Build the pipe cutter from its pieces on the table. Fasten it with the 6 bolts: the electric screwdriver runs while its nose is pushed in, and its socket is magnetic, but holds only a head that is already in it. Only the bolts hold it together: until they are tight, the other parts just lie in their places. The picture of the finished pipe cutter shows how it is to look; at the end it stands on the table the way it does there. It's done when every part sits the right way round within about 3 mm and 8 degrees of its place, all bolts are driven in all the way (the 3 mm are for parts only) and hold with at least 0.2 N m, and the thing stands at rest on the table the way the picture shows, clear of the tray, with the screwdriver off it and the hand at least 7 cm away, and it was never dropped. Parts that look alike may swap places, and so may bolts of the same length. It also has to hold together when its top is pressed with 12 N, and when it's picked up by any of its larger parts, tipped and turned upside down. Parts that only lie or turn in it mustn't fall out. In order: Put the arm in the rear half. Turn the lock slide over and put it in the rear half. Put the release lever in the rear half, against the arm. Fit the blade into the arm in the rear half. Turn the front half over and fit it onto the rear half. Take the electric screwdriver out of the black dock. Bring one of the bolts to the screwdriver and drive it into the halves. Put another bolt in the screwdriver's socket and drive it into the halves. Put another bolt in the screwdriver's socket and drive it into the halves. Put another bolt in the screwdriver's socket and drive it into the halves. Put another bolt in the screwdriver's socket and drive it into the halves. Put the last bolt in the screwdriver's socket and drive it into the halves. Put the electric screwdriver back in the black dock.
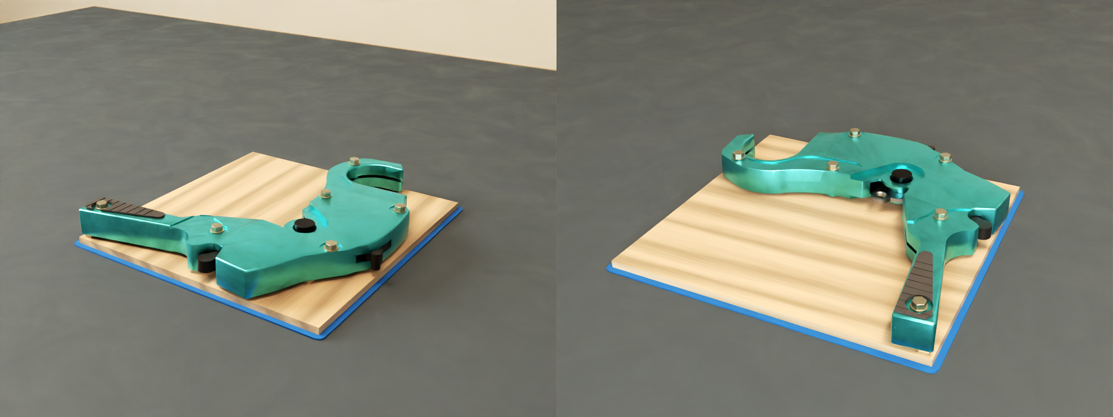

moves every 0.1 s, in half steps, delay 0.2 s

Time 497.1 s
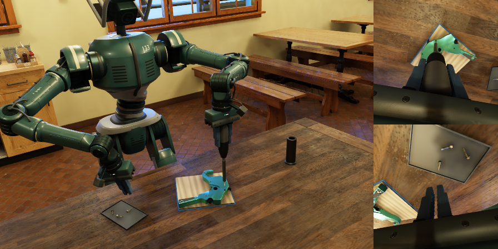C523 R432666493517597517402515508007e353589495 L521630508500600501414500449036e543580579

R441522475474454519500
R457524481480468515500
R479528490489484507500
R494524497
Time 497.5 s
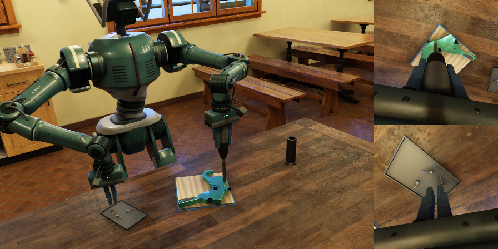C523 R420672488501600500404501474007e351588496 L520631508500600500414501449036e543580579

hold
hold
hold
hold
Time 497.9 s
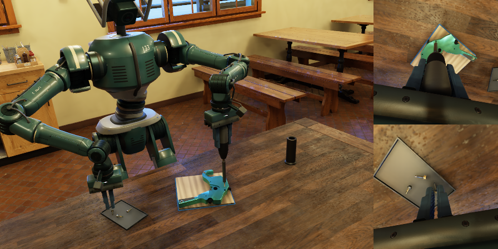C523 R419674487500600499404500473007e351589496 L520631508500600500414501449036e543580579

hold
hold
hold
hold
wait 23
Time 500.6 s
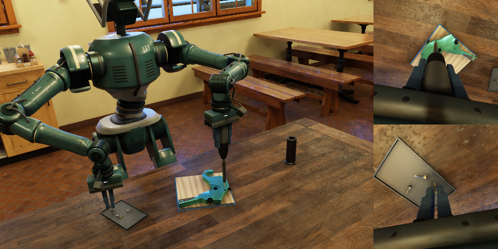C523 R419674487500600499404500473007e351589496 L520631508500600500414501449036e543580579

hold
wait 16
L500500500
L502510498
L502520498
